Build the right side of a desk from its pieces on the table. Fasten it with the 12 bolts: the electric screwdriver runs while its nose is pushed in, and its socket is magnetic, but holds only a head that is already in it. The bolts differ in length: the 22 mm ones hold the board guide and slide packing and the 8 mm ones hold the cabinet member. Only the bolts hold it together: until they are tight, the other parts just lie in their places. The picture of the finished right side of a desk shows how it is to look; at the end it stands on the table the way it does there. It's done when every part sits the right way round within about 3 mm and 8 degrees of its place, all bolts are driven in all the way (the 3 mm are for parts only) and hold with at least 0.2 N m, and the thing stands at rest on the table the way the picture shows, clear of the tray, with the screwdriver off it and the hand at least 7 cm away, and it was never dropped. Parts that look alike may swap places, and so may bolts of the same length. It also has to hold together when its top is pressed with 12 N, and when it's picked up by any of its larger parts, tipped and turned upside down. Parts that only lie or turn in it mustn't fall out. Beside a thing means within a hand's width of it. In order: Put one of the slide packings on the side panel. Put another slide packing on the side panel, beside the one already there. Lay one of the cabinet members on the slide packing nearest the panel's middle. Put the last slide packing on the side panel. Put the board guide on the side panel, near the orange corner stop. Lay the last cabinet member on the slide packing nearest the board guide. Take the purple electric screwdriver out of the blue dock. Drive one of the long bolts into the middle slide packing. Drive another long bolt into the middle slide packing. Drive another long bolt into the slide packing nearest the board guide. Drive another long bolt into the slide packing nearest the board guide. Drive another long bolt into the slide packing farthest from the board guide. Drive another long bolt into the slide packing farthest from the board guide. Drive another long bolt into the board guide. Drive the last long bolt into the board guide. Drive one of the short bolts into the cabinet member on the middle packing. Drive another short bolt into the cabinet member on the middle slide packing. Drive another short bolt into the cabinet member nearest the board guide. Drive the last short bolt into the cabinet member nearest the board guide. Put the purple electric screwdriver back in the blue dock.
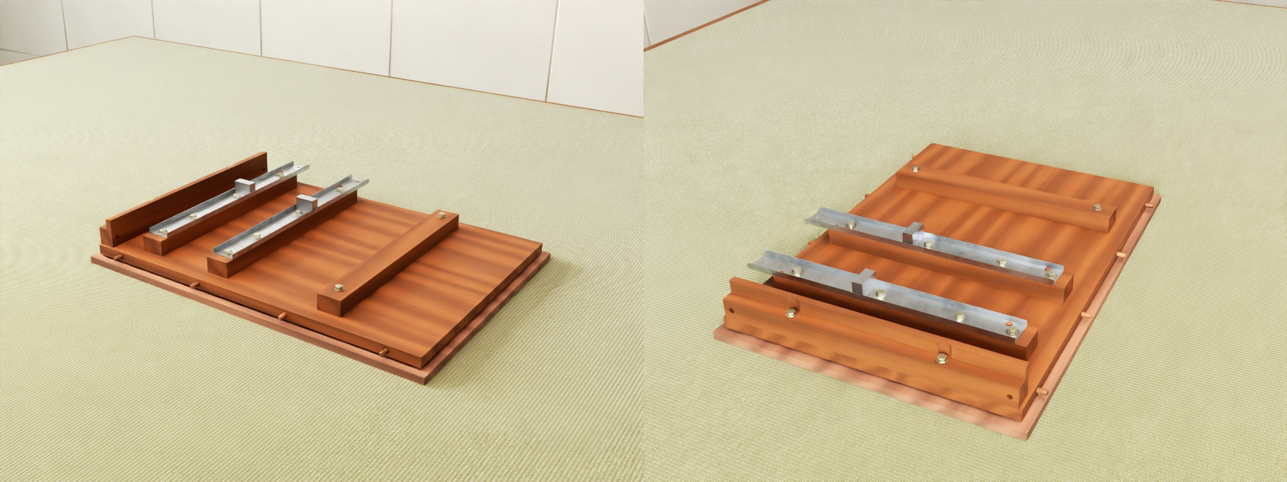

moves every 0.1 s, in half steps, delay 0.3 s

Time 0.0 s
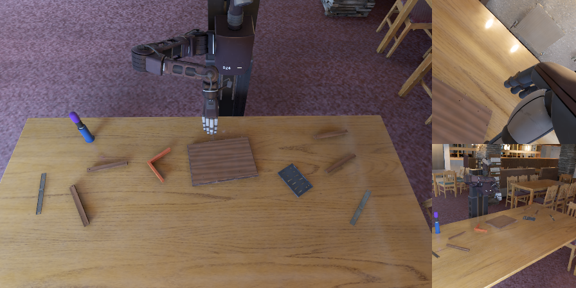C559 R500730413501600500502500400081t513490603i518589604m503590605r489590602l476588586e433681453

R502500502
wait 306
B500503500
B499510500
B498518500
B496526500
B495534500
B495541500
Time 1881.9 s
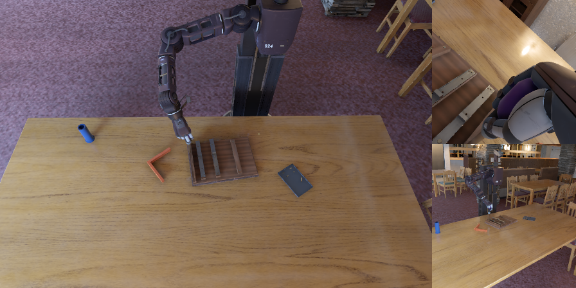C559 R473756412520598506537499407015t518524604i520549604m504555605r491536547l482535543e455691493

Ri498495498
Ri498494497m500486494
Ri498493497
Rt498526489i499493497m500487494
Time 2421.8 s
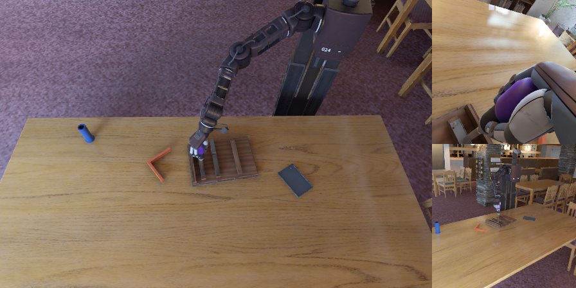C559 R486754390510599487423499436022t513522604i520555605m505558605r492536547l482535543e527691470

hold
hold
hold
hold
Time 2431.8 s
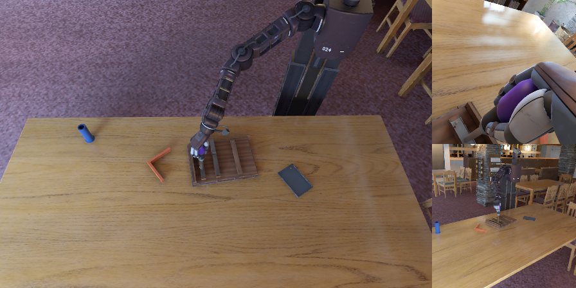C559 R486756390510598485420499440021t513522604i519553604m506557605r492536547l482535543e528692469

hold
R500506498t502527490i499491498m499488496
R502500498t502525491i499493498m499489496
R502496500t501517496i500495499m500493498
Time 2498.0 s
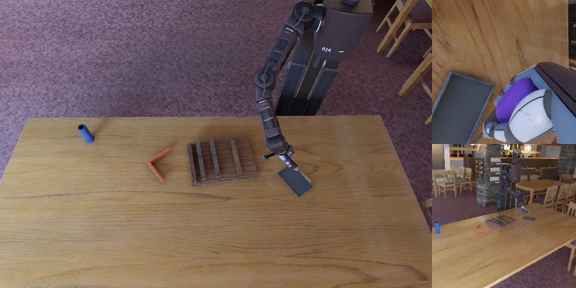C559 R586775390554570453510550586020t513522604i519552604m505557605r492536547l482535543e553707451

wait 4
Rm500491496
hold
hold
hold
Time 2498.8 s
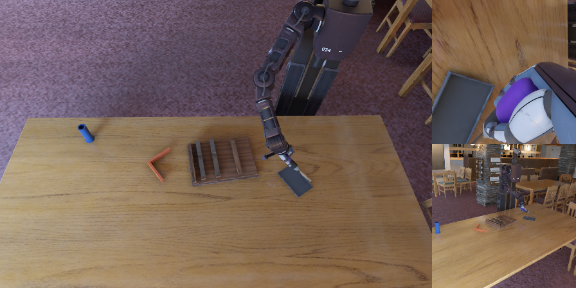C559 R586775390554570453510550586020t513522604i519552604m505557605r492536547l482535543e553707451

hold
hold
hold
hold
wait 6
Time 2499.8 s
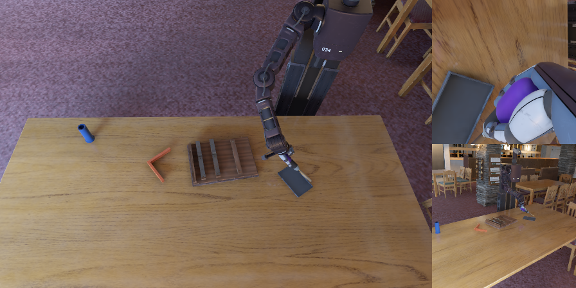C559 R586775390554570453510550586020t513522604i519552604m506557605r492536547l482535543e553707451

hold
hold
hold
hold
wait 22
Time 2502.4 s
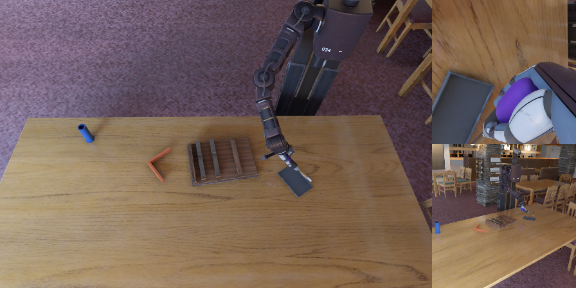C559 R586775390554570453510550586020t513522604i519552604m506557605r492536547l482535543e553707451

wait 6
Rt501513497
hold
hold
Rt500513496i500496498
hold
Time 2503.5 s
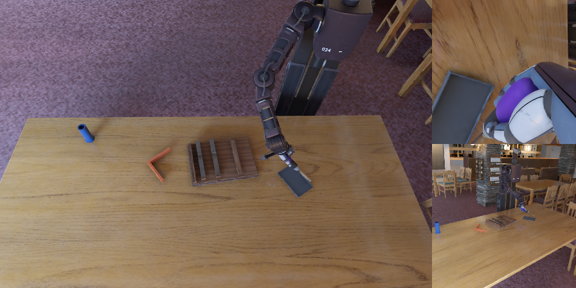C559 R586775390554570453510550586020t513522604i519552604m506557605r492536547l482535543e553707451

hold
hold
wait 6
Rt499512497
hold
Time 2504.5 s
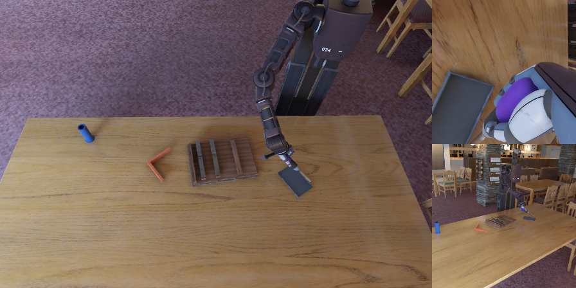C559 R586775390554570453510550586020t513522604i519552603m506558605r492536547l482535543e553707451

Rm499490496
hold
hold
hold
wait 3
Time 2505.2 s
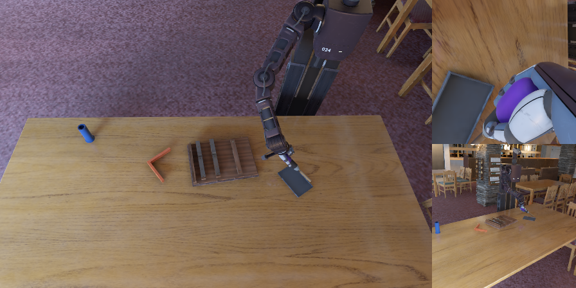C559 R586775390554570453510550586020t513522604i520552604m505557604r492536547l482535543e553707451

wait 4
Ri500496499
hold
hold
Rt499515496i499494499m500488496
hold
hold
Rt500515496
hold
hold
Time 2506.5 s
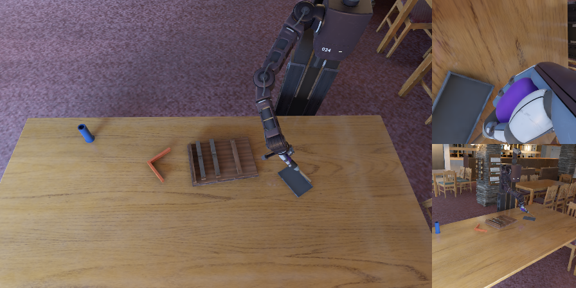C559 R586775390554570453510550586020t513522604i520551604m506557605r492536547l482535543e553707451

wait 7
Rt501516496
hold
hold
Rt500515496
hold
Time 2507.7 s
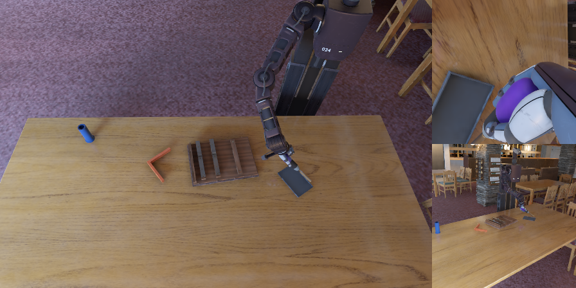C559 R586775390554570453510550586020t513522604i520551604m506557605r492536547l482535543e553707451

hold
hold
hold
hold
hold
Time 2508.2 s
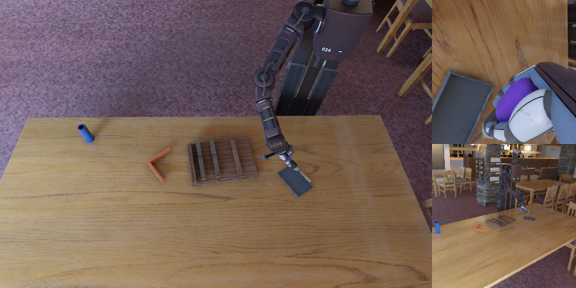C559 R586775390554570453510550586020t513522605i520551604m506557605r492536547l482535543e553707451

hold
hold
hold
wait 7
Rt501515496
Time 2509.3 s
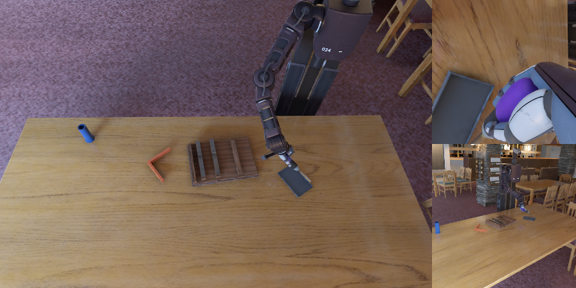C559 R586775390554570453510550586020t513522605i520551604m506557605r492536547l482535543e553707451

hold
hold
Rt500515496
hold
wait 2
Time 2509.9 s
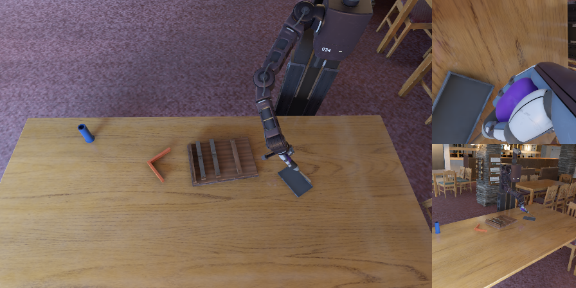C559 R586775390554570453510550586020t514522605i520552604m506557605r492536547l482535543e553707451

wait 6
R500496500498498500500
R498494498494496500500
R490492492488490498500e488488500
R484490492480486498500
R474488486476480498500
R472486486472478498500
